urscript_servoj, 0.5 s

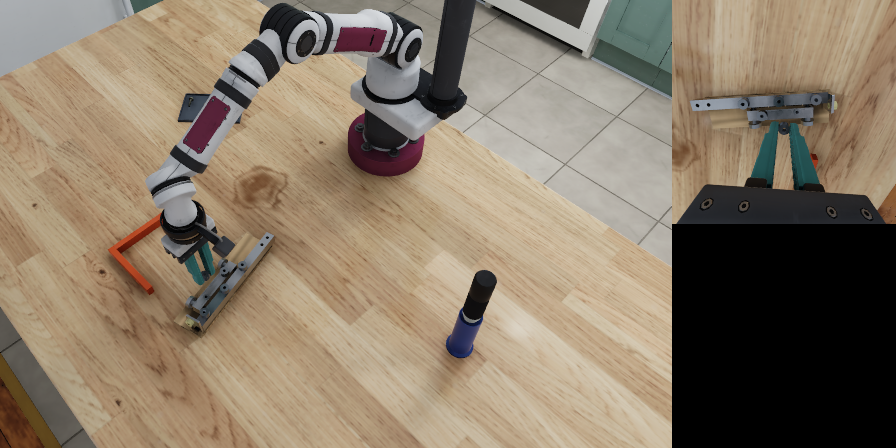R joints -3 55 68 -18 68 68, 509 28 67, -1 -1 -100, 99 12 -1, 16. Camera 710 585 940, -41 -43 -80, -72 69 0
servoj([-0.0542, 0.9588, 1.1904, -0.3224, 1.1846, 1.1835])
rq_move(206)

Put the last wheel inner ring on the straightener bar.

servoj([-0.0864, 1.0460, 1.0846, -0.3162, 1.1844, 1.1602])
rq_move(227)
